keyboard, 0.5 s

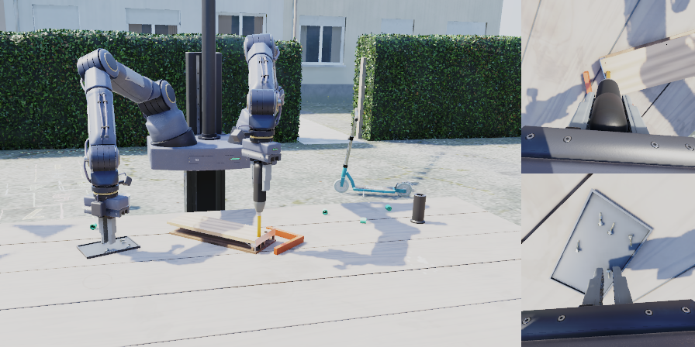R -404 501 1297, 0 100 0, 95 0 -32, 12. L 7 351 1336, 0 100 0, -64 0 77, 36. Base. Camera 538, 0 23 97, 100 -2 0

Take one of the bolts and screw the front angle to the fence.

L> f2 x17
